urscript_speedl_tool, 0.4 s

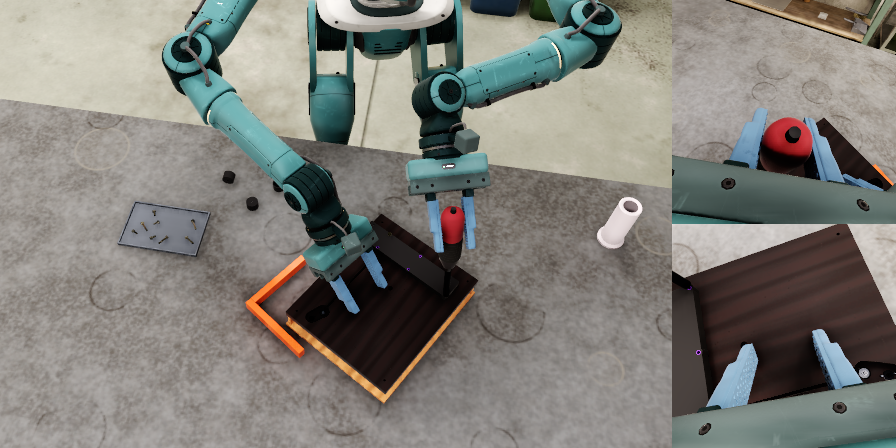R 53 1004 510, 44 78 -45, -71 0 -70, 56. L 172 829 502, 11 52 -85, -99 8 -8, 34. Base. Camera 1830, 0 84 54, 100 0 0

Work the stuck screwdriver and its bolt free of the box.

speedl(in_tool([0.000, 0.000, 0.000, 0.00, 0.00, 0.00]), a=5) # right
rq_move(125) # right
speedl(in_tool([0.007, 0.015, 0.010, 0.00, -0.03, 0.00]), a=5) # left
rq_move(231) # left
set_base([0.000, 0.000, 0.000])
